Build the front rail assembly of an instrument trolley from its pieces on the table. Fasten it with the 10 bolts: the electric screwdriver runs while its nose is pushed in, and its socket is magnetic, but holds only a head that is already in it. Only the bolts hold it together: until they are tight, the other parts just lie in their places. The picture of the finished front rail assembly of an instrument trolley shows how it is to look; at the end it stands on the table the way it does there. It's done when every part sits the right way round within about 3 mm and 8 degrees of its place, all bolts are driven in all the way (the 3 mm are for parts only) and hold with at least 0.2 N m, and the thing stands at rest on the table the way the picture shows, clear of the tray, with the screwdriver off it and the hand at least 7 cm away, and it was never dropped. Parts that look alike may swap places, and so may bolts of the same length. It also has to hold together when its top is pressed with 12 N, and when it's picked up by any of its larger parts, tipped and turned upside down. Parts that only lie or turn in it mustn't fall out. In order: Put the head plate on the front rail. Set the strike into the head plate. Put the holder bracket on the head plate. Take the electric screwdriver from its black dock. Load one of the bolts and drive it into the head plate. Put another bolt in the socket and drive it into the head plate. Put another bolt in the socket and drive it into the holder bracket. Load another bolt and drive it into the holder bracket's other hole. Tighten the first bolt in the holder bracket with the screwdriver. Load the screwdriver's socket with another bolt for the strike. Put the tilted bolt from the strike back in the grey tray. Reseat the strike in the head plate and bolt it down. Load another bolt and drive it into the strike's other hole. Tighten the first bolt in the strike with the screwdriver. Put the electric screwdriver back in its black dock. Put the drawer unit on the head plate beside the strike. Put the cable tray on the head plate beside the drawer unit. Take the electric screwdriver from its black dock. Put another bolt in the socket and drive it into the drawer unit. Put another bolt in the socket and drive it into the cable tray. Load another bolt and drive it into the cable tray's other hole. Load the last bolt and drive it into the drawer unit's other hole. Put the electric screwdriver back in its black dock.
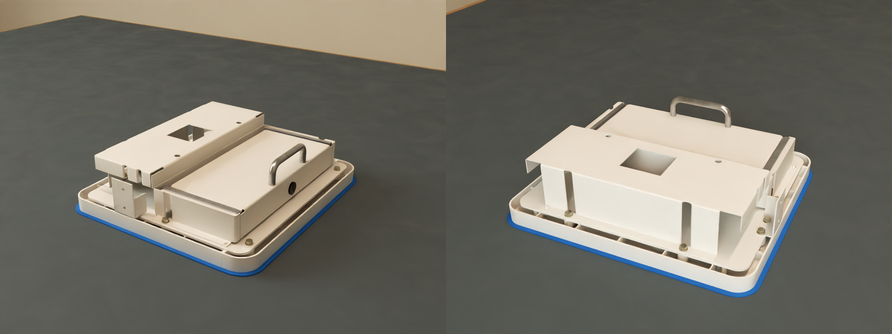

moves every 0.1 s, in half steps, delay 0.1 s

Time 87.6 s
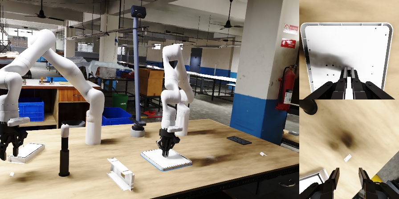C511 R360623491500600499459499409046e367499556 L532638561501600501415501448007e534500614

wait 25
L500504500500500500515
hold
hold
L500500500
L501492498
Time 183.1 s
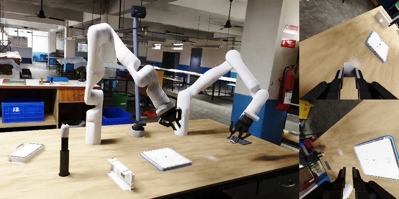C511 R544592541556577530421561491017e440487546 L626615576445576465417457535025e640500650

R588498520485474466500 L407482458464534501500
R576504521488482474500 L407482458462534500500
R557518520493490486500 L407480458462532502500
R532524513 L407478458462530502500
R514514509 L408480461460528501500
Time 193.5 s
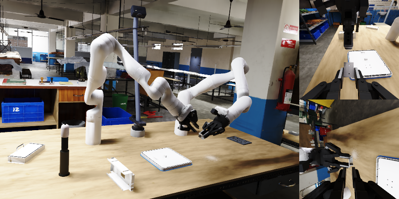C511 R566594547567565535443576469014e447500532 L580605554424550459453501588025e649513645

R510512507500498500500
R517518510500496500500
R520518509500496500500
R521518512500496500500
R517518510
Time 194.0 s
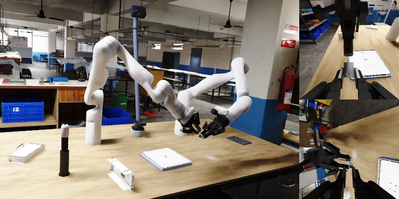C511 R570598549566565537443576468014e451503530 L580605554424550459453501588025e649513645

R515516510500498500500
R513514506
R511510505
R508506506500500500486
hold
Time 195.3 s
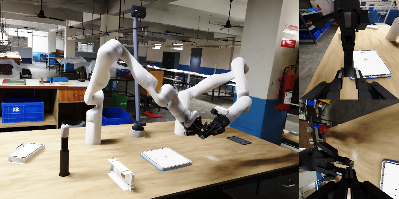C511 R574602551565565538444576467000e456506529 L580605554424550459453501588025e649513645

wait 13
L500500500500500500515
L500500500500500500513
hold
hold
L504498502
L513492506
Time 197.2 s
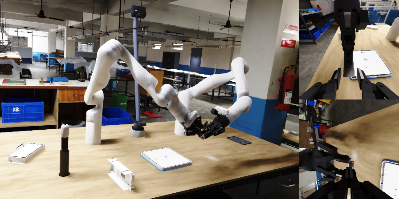C511 R574602551565565538444576467000e456506529 L580605554424550459453501588038e649513645

L522486510
L524482514
L524482514
L525484512
L520488509
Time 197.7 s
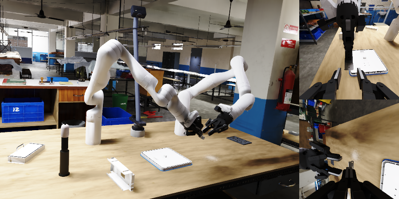C511 R574602551566565538444576467000e456506529 L586601557424550458453501588038e649510650

L516490508
L509494504
hold
L499500502
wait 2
Le520520514
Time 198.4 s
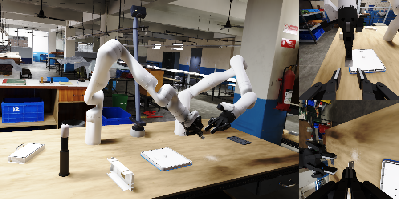C511 R574602551565565538444576467000e456506529 L588599559424550458453501588038e649509652

hold
L503500499
hold
hold
hold
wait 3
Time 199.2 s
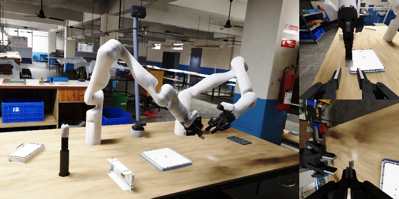C511 R574602551565565538444576467000e456506529 L588599559424550459453501588038e651511654

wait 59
R489504510488494501500 L513494510503500499500
R474512523477484502500 L533488529507498499496
R460516537468476502500 L551494551518490500500
R452522539463470504500 L553512574532482498493
R449520542459466507500 L554522586539476497500
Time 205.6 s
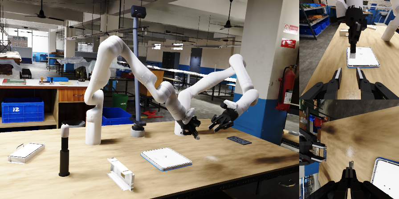C511 R568604557560573534448567447000e456502533 L596598567426555460448493585030e649507659

R449520542461466508500 L555524590542474496496
R449520542463464509500 L555524588542472496500
R449522542464462510500 L554522588540472495497
R449520542466462510500 L555526590539470492500
R448522544468462511500 L555524590539470492496
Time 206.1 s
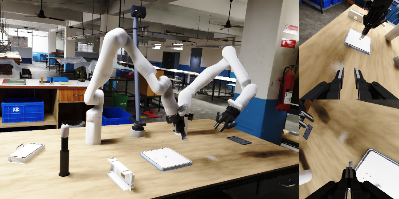C511 R554610568544586524469540414000e458490549 L611605591439572466428468562025e638494668

R448522544468460511500 L555524590537468493500
R449522542469460514500 L557524589535466492496
R447520541471458515500 L557524589534466490500
R447520541473458516500 L558522587534466490497
R449520542474458517500 L555522588532464489500
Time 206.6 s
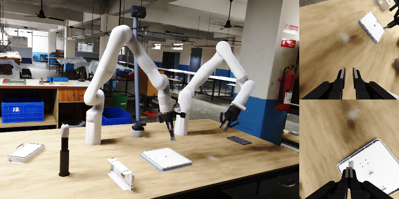C511 R542616578529595513498514401000e463484565 L625610613453584474413460528018e627485672

R451520543478456518500 L555524588530462488496
R449520542480456519500 L555524588528462487500
R449522542480456519500 L558522587527462486497
R453524538482460518500 L558522587525460485500
R460528532487466518500 L555524588525460485500
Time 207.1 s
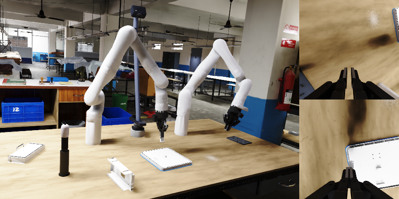C511 R527622591508600500541496409000e469482578 L641617639471595484407469481009e620481673

R473532520492478512500 L555524588524460483500
R489534510497490505500 L557522589522458482497
R498526504 L557520589520458481500
L557520589518458480495
L552518578513462482500
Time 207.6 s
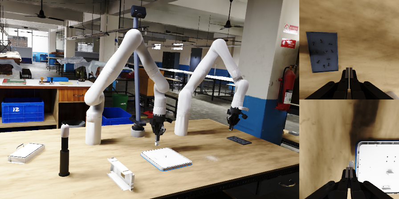C511 R522629594501600496554496416000e477486582 L656623663490599496419489442000e619480674

L543516567510468483500
L529510542508480488500
L512506517
L502502501
hold
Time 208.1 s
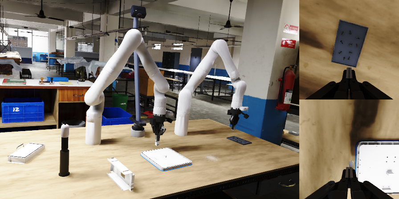C511 R522629594501600496554496416000e477485582 L664626675500600501432501427000e620481674

hold
hold
hold
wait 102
R502500496
R510504485500502500500
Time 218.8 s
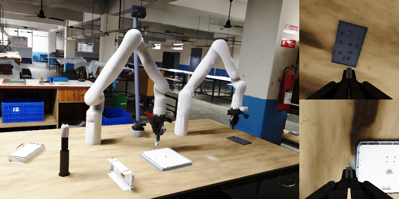C511 R522629594501600496554496416000e477485582 L664626675500600501432501427000e620481674

R517508475498506499500
R517508473
R514508480498504499500
R508506488
R504504497
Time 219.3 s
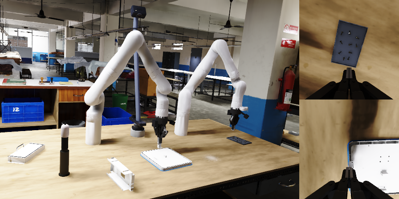C511 R525631589501600495550495414000e479487579 L664626675500600501432501427000e620481674

hold
hold
hold
hold
hold
R500500500
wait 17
R500502500502500501500
R500502500504500502500
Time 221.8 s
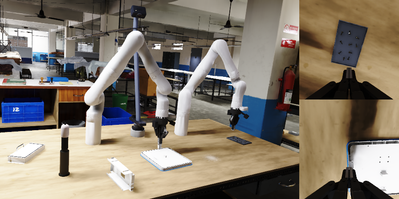C511 R526631589502600495550495414000e480488579 L664626675500600501432501427000e620481674

R500504500
R500504500
R500504500
R500504500
R498504499
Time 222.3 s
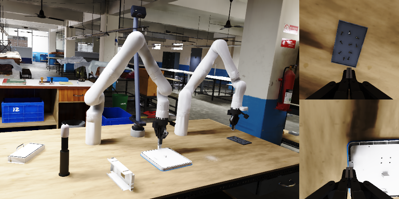C511 R526632589501600496550496414000e481489578 L664626675500600501432501427000e620481674

R498504499
R500504500
R500506500
R500506500
R500500500
hold
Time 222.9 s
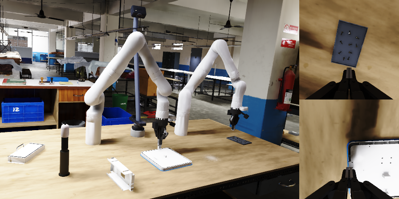C511 R526633589501600496550496414000e481489578 L664626675500600501432501427000e620481674

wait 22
R500498500
R500496500498500499500
R498496499496498500500
R497500501496498500500
hold
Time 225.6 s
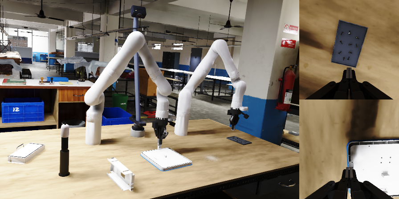C511 R526633589501600496551496414000e481488579 L664626675500600501432501427000e620481674

R500502500498500499500
hold
R500502500
hold
hold
hold
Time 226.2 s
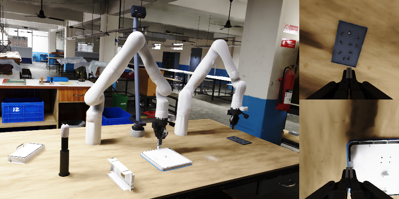C511 R525633589501600494551494414000e481488580 L664626675500600501432501427000e620481674

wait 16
R500500500500500500514
R500500500500500500507
hold
R500496500
R500492500
R501486498
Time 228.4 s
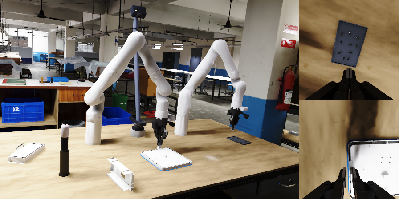C511 R525633589501600494551494414013e481488580 L664626675500600501432501427000e620481674

R500486500
R500490500
hold
hold
hold
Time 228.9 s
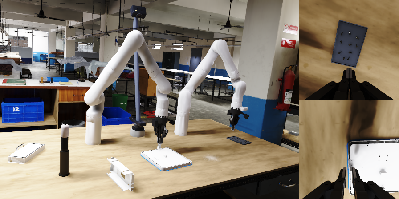C511 R525630589501600493551494414013e479487580 L664626675500600501432501427000e620481674

hold
hold
hold
R500500500
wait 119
R500482500
R500458500
R502432501
R498418499500500500503
R489412486
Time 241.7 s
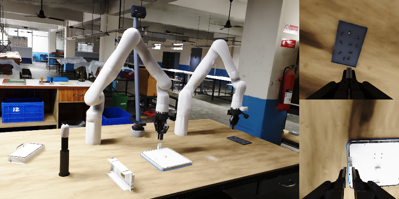C511 R525622589501600493551494414013e473483581 L664626675500600501432501427000e620481674

R469418472501502503507
R449440454501504503500
R437462441502504501506
R425478433502504501500
R424480433502506501506
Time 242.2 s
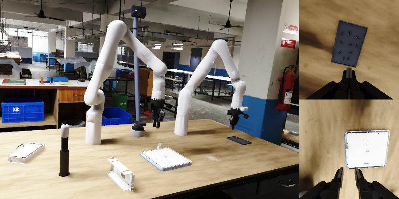C511 R516604580502600493550494413027e453475582 L664626675500600501432501427000e620481674

R423482434502506501500
R422484436502504501505
R422484436502504501500
R424482437501506503507
R424482437501506503500
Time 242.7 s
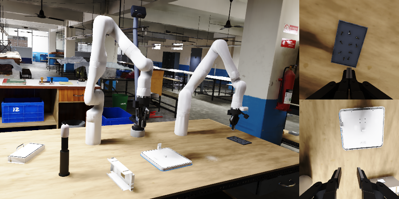C511 R495599563502600495546495411037e435470587 L664626675500600501432501427000e620481674

R423482434502504501505
R422482436502504501500
R424482437502504501506
R424482437502506501500
R421484438499506502506
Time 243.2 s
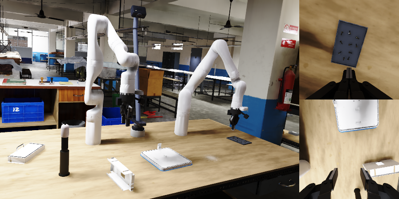C511 R474594546501600496542496410054e427469593 L664626675500600501432501427000e620481674

R421482438499504502500
R421482438502504501506
R421482438502506501500
R423484439501506503506
R423482439501504503500
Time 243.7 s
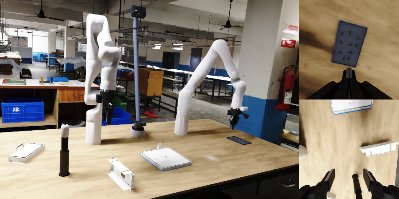C511 R455589531501600497539497408066e425469593 L664626675500600501432501427000e620481674

R420484440502504501505
R418484439500506500500
R420484440500506500506
R421484442502504501500
R421482442501504503503
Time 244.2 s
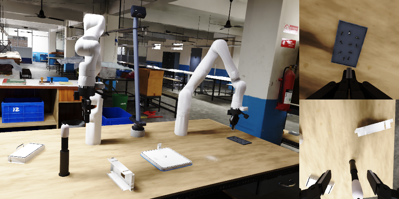C511 R431584513501600498534497406082e423470585 L664626675500600501432501427000e620481674

R429484449501504503500
R439488456502504501500
R463496471
R484498488
hold
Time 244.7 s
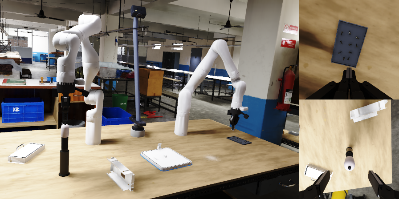C511 R414581501501600499531499405085e420473574 L664626675500600501432501427000e620481674

hold
hold
hold
hold
hold
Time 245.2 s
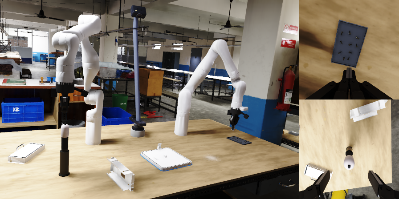C511 R414581501500600499531499405085e420473574 L664626675500600501432501427000e620481674

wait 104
R500508500500500500488
R502522501
R502538501500500500472
R502544501
R502546501500500500495
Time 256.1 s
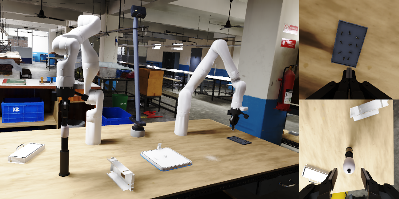C511 R414586501500600499531499405058e420473573 L664626675500600501432501427000e620481674

R502544501
R500540500
R500536500
R500526500
R499516502
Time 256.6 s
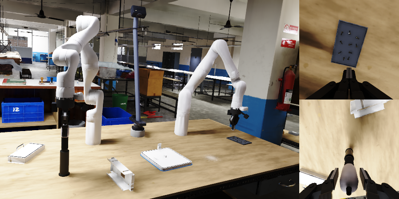C511 R415597501500600499531499405051e419475568 L664626675500600501432501427000e620481674

R500508500498500499460
R500504500500500500460
R500500500500500500460
R500500500500500500465
hold
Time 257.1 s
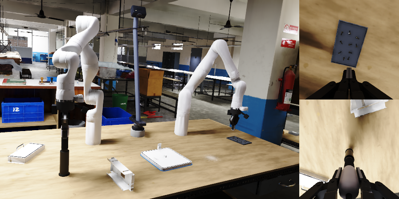C511 R415599501500600499531499405034e419475567 L664626675500600501432501427000e620481674

hold
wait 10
Re492500503
hold
hold
hold
